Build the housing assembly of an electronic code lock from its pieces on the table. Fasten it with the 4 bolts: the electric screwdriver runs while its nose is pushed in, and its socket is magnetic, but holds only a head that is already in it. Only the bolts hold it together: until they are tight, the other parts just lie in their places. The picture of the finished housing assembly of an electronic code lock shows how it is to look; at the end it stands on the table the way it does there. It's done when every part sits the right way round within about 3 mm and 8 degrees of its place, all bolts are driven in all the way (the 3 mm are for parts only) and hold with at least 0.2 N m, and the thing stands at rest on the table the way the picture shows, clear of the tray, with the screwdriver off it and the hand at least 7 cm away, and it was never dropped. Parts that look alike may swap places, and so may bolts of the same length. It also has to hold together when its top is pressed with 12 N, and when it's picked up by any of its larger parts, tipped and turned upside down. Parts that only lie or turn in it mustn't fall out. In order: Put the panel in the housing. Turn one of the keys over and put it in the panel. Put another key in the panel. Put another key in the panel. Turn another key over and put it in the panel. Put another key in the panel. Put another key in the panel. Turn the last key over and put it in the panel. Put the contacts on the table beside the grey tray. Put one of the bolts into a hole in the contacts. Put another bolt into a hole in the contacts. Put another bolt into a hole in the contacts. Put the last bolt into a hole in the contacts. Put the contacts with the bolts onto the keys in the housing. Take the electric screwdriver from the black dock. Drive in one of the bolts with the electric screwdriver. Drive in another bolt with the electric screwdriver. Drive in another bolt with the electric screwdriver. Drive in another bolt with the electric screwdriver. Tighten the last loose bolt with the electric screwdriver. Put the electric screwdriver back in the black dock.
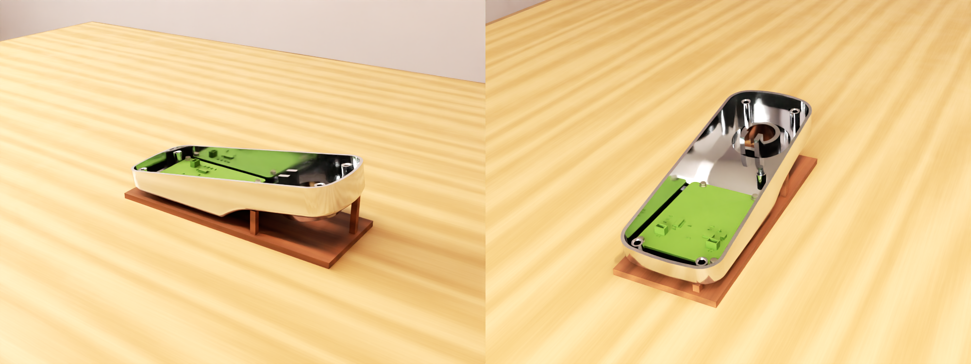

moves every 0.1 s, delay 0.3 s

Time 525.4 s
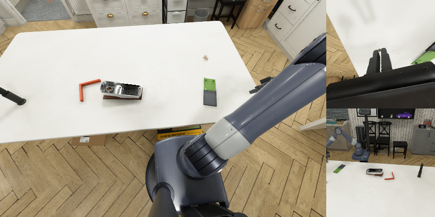C562 R628654360484593533409499459007e585544304

hold
hold
hold
hold
hold
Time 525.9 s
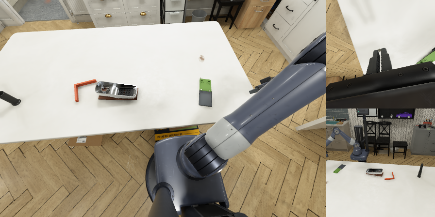C562 R631655359485593534409500459007e588545303

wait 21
R496499502501492497500
R492499504502481493500
R489499506503472489500
R487499507503466487500
R486499508504461486500
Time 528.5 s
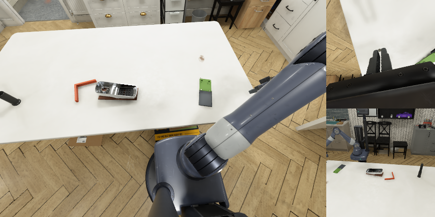C562 R630655360485593533413503451007e588545303

R486499509504460487500
R485499509503460487500
R485499509503458486500
R485499508503458487500
R486499508503458488500
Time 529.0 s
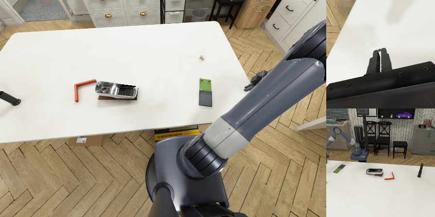C562 R623655364487595529467523409007e583544306

R486500508503459488500
R485500508502458488500
R485499508502458488500
R485499508502458489500
R485499508502457490500
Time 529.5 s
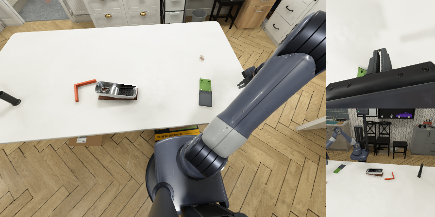C562 R615655369490597524548526416007e578543309

R485499509501457490500
R485499510501458490500
R485499509501458491500
R485499508501458491500
R485499508501457491500
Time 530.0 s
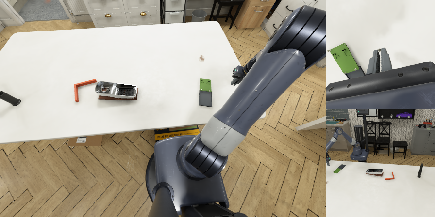C562 R607655374493598519597511480007e573542312

R485499508500456492500
R485499507500457492500
R485499508500458493500
R485500508499457493500
R486500509499457493500
